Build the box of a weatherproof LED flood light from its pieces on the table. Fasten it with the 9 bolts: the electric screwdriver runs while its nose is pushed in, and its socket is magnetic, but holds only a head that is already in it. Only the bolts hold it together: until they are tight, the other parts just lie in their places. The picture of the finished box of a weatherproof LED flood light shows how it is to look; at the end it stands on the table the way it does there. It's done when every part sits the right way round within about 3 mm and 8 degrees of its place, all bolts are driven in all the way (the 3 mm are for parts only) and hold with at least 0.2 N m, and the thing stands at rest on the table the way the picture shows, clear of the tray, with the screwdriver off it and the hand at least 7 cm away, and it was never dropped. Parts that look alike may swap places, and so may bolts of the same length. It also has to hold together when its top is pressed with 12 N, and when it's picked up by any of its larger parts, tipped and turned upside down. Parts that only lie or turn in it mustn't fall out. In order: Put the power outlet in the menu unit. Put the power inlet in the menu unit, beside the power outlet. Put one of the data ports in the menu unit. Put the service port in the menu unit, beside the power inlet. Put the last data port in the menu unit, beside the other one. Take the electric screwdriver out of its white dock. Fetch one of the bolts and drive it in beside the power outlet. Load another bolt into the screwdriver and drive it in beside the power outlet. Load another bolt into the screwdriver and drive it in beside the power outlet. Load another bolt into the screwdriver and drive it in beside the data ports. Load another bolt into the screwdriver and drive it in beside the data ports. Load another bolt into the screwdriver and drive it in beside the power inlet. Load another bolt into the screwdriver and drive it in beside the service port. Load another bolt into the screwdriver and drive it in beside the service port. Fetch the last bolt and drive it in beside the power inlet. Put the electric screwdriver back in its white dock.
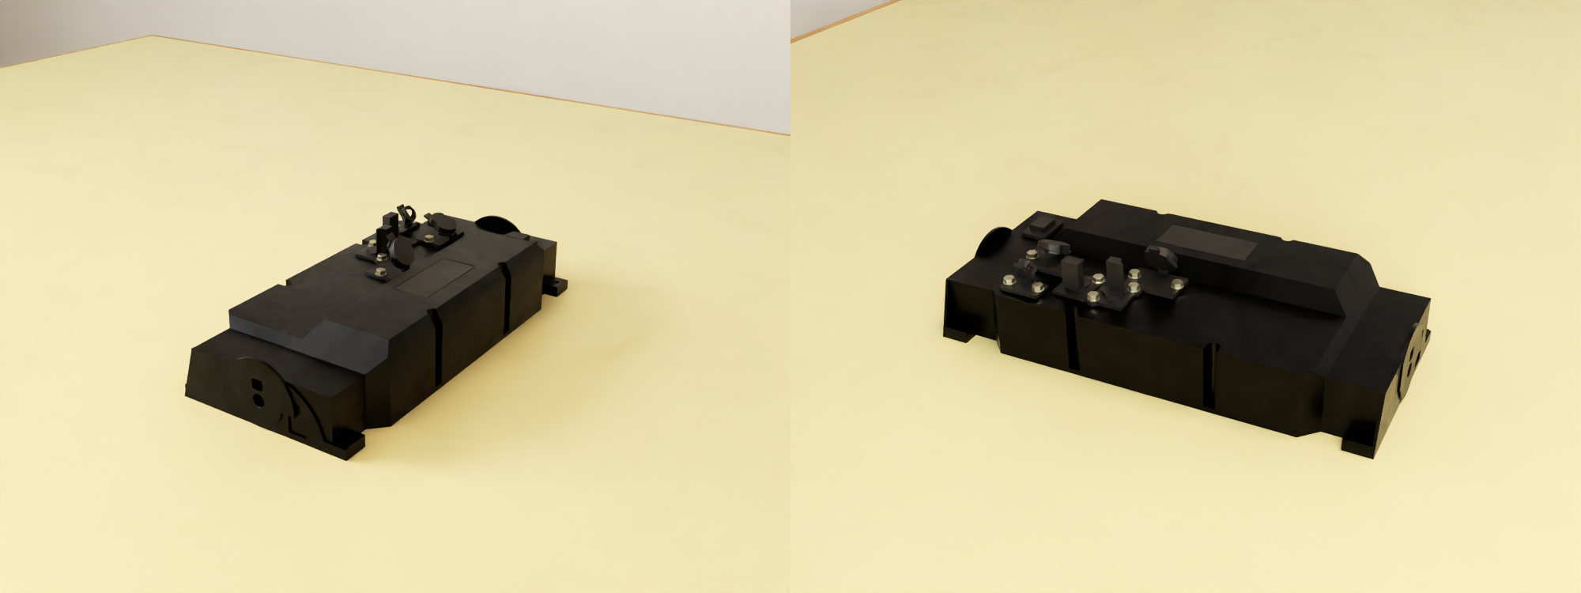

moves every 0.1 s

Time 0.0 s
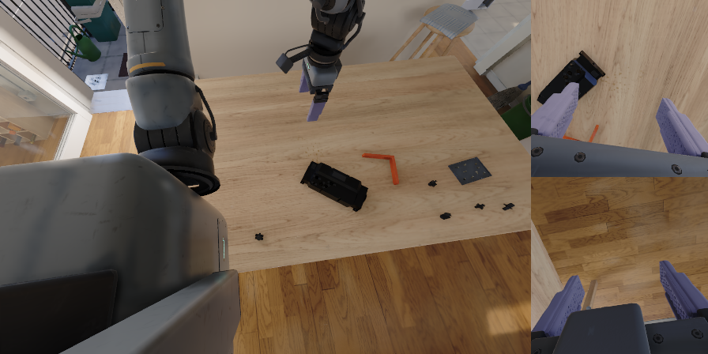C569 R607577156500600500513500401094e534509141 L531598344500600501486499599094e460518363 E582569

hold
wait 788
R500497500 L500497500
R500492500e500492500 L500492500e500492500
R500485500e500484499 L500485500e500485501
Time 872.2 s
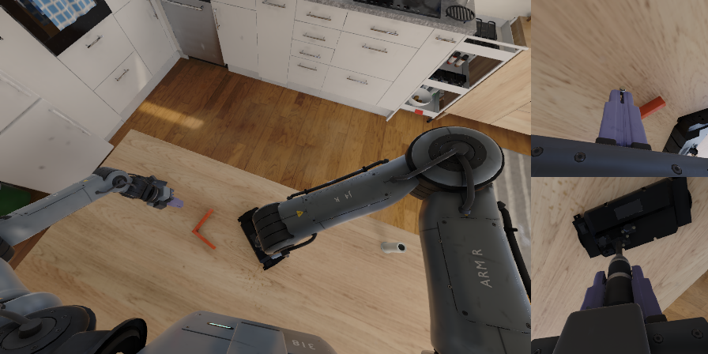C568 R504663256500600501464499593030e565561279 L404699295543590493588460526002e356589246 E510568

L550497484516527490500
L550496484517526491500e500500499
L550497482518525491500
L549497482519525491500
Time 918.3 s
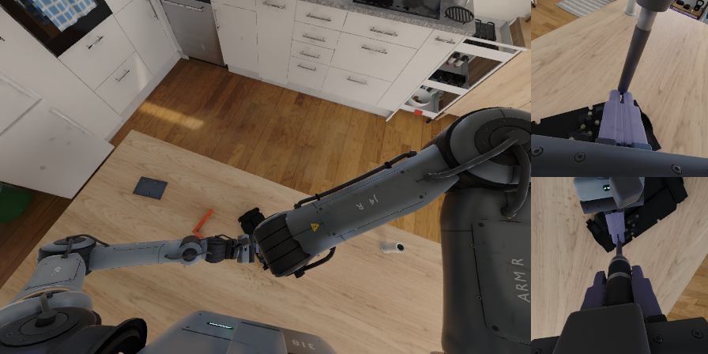C568 R505650250500600500491500600030e566550277 L503687250588547502504497400002e374622242 E510568

hold
hold
hold
hold
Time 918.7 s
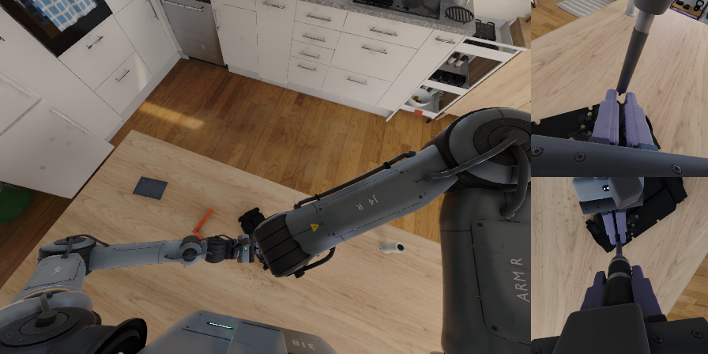C568 R505650250500600500491500600030e566551277 L503687250588547502504497400010e374622242 E510568

L498500500
L496500500
L490500501
L482500502500500501500
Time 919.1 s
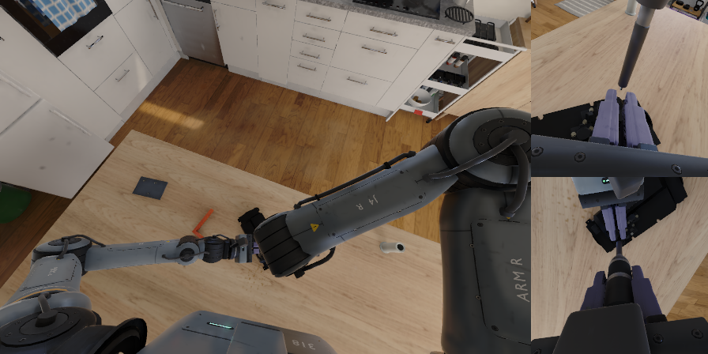C568 R505650250500600500491500600030e566551277 L501687250588546502504497400010e372620242 E510568

R500500500 L472502506499500503500
R499502500 L465503511498500505500
R499506501 L459503517498499507500
R499511501499500500500 L455504523497499510500
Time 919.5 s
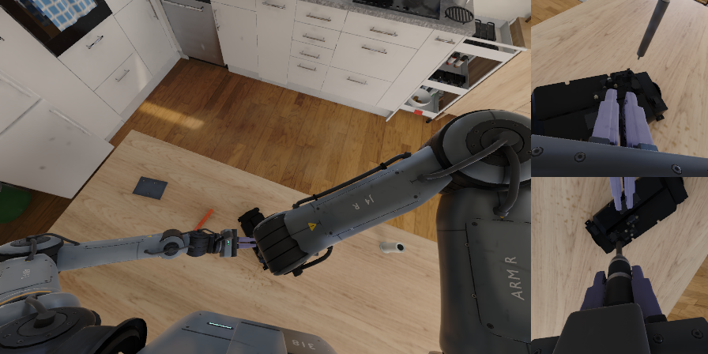C568 R505652250500600500491500600030e566552277 L486688254585553502505495400010e364610242 E510568

R499516501 L454505526497499511500
R499520502499500499500 L454506525496499511500
R499521501 L453507524496499512500
R499517501499500500500 L453507524497498512500
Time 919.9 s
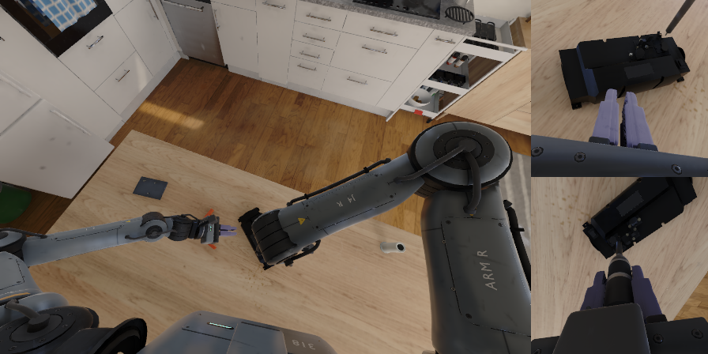C568 R504661251501600499491502600030e564558279 L463690267573569500509491401010e358598243 E510568

R500512501 L454507524497498512500
R499508502 L455506524497498512500
R499504501 L456506525497498512500
L455507525497498512500
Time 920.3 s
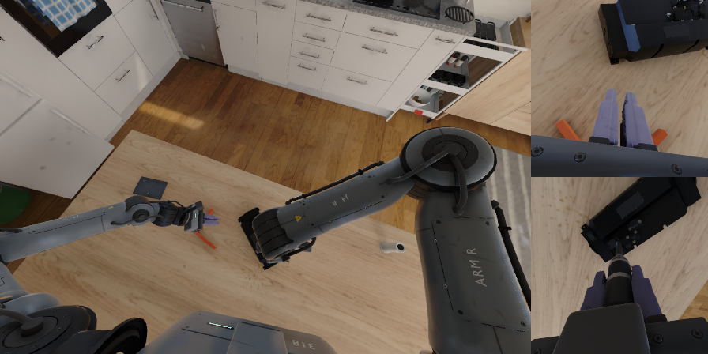C568 R504664251500600498491502600030e564562279 L443693277559581499514488402010e355590244 E510568

L456508525497498512500
L455507525497498512500
L455506525498498512500
L454506523498498512500
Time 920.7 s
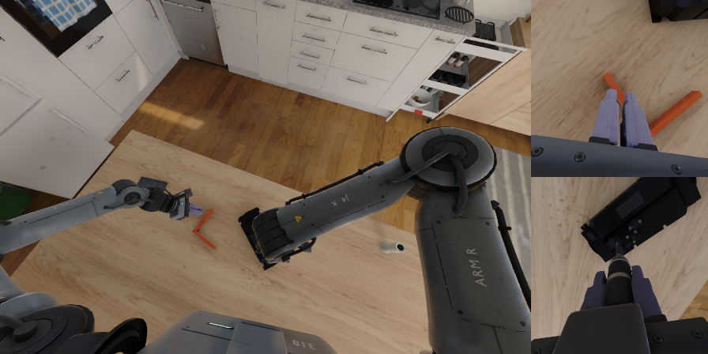C568 R504664251500600498491502600030e564562279 L425696287546589497519487403010e355587245 E510568

R500500500 L454505522498498512500
L455505523498498512500
L454506524498498512500
L454505525498497512500
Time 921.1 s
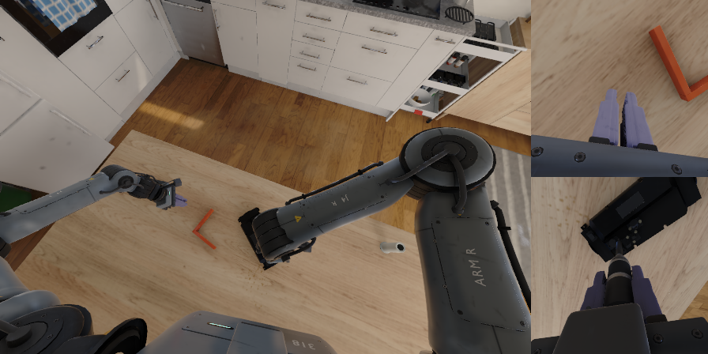C568 R504665251500600498491502600030e564562279 L402698298528596495525488404010e356587248 E510568

L454504525498497512500
L455504525499498512500
L455504525499498512500
L455505526499497513500
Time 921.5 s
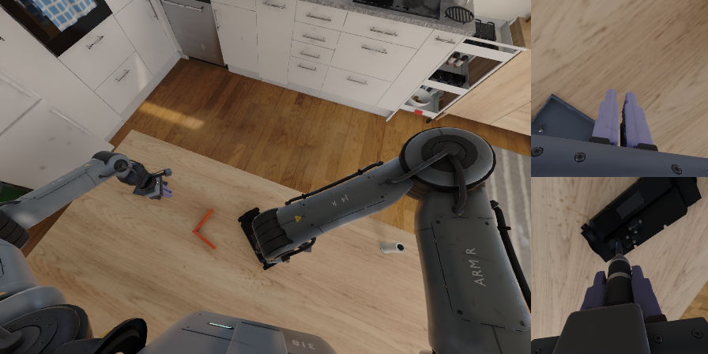C568 R504665251500600498491502600030e564562279 L382700309511599494531491405010e359590253 E510568

L454504526499497513500e513506520
L453504525499497513500
L453504525500498512500
L457507522500498511500
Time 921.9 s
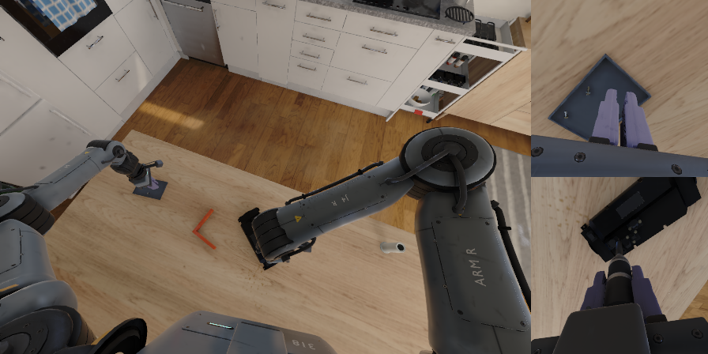C568 R504664251500600498491502600030e564562279 L362701320493600493536496407010e366593262 E510568

L465509519500498510500
L475511514500499508500
L485511509500499505500
R500499500 L494509504
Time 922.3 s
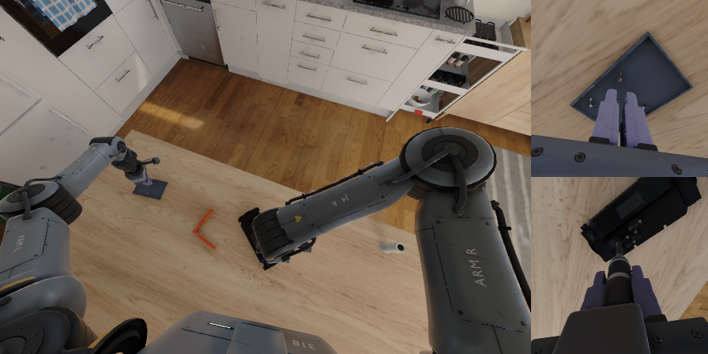C568 R504664251500600498491502600030e564562279 L353706325484598492538498408010e374597270 E510568

L499506501
hold
hold
hold
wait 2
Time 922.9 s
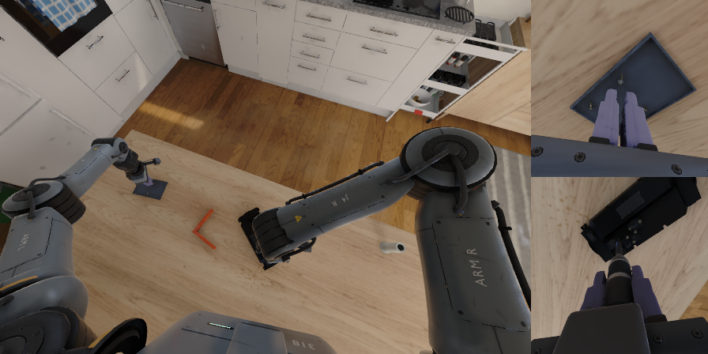C568 R504664251500600498491502600030e564562279 L353707325484598492538499408010e375598270 E510568

hold
hold
hold
hold
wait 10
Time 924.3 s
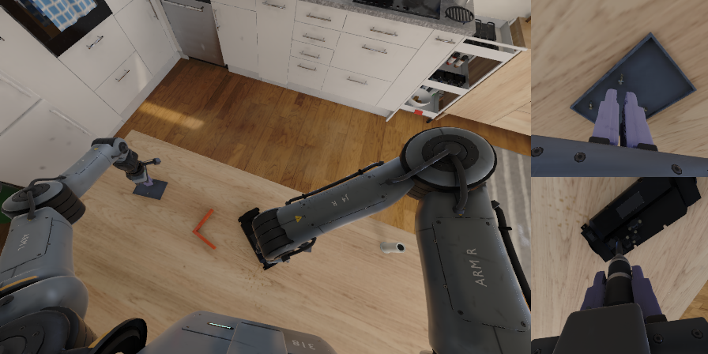C568 R504664251500600498491502600030e564562279 L353707325484598492538499408010e375598270 E510568

hold
hold
hold
hold
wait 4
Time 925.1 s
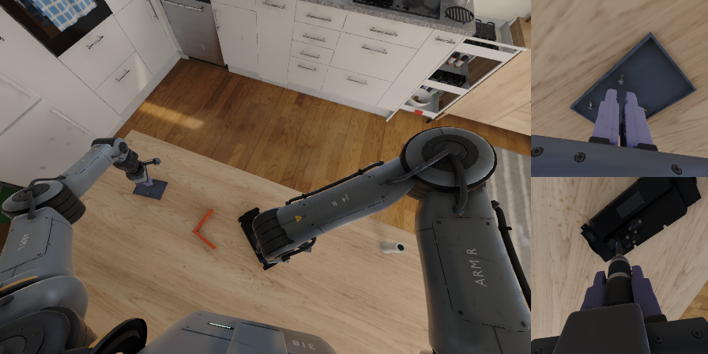C568 R504664251500600498491502600030e564562279 L353707325484598492538499408010e375598270 E510568

hold
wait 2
L500502501
L501508501
L502515501501500501500
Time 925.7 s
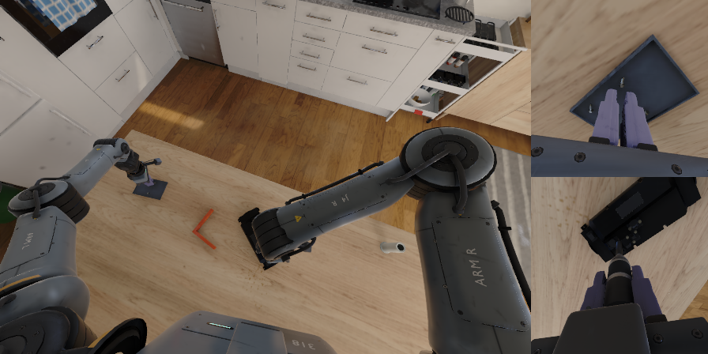C568 R504664251500600498491502600030e564562279 L353709326484598492538499408010e377599271 E510568

L502515501
L500508500
hold
L499500500
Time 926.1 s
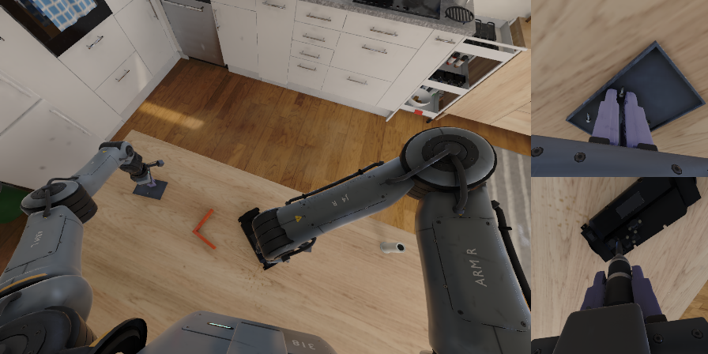C568 R504664251500600498491502600030e564562279 L353712326483598493538500408010e379602272 E510568

hold
hold
hold
hold
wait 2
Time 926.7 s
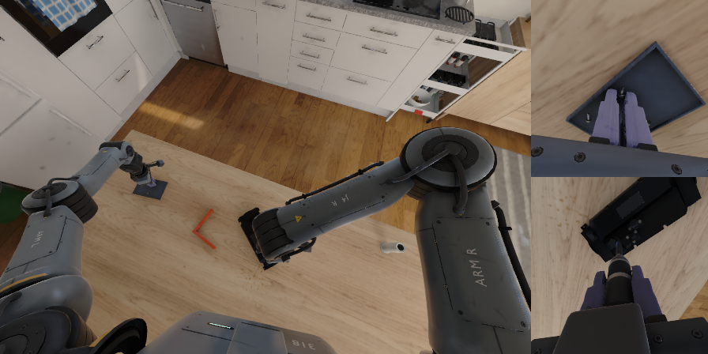C568 R504664251500600498491502600030e564562279 L353712326483598493538500408010e379602272 E510568

hold
hold
hold
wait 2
L500500500500500500496
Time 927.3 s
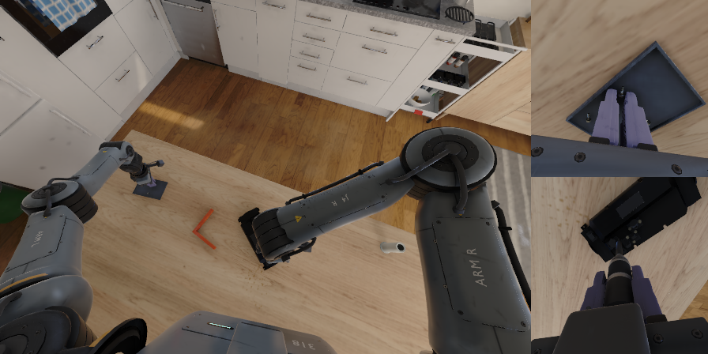C568 R504664251500600498491502600030e564562279 L353712326483598493538500408010e379602272 E510568

hold
hold
hold
hold
hold
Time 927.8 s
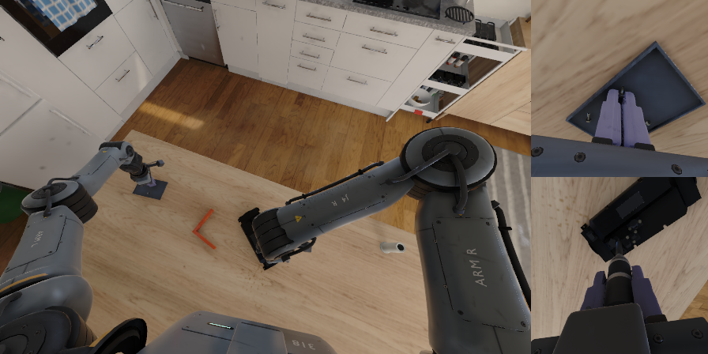C568 R504664251500600498491502600030e564562279 L353712326483598493538500408006e379602272 E510568

L500500500500500500497
L500498500
L501496500
L502495497
